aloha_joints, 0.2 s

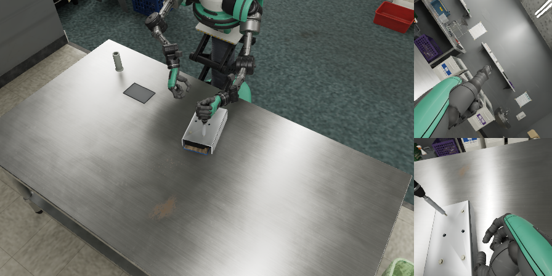R joints 84 -1 -63 64 55 -63 86, 627 198 150, -15 72 -68, 93 -12 -34, 7, tips 17 31 106, 18 63 108, 6 43 74, -10 40 66, -21 39 60. L joints 58 19 9 63 82 -31 26, 789 340 298, 62 -76 17, -76 -64 -9, 0, tips 67 -95 80, 21 -40 73, 5 -39 73, -11 -36 70, -27 -38 71. Torso joints 171. Base. Camera 1612 971 1349, -53 -35 -77, -55 83 -1
[1.020, 0.336, 0.156, 1.100, 1.432, -0.547, 0.447, 0.00, 0.067, -0.095, 0.080, 0.021, -0.040, 0.073, 0.005, -0.039, 0.073, -0.011, -0.036, 0.070, -0.027, -0.038, 0.071, 1.473, -0.009, -1.107, 1.112, 0.967, -1.097, 1.500, 0.08, 0.017, 0.031, 0.106, 0.018, 0.063, 0.108, 0.006, 0.043, 0.074, -0.010, 0.040, 0.066, -0.021, 0.039, 0.060, 0.171, 0.000, 0.000, 0.000]

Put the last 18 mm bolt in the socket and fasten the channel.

[0.987, 0.330, 0.154, 1.151, 1.433, -0.543, 0.408, 0.00, 0.064, -0.096, 0.080, 0.021, -0.040, 0.069, 0.005, -0.040, 0.068, -0.011, -0.037, 0.066, -0.027, -0.039, 0.069, 1.473, -0.008, -1.107, 1.114, 0.967, -1.098, 1.501, 0.08, 0.017, 0.031, 0.106, 0.017, 0.063, 0.107, 0.006, 0.043, 0.074, -0.010, 0.040, 0.066, -0.021, 0.039, 0.059, 0.171, 0.000, 0.000, 0.000]
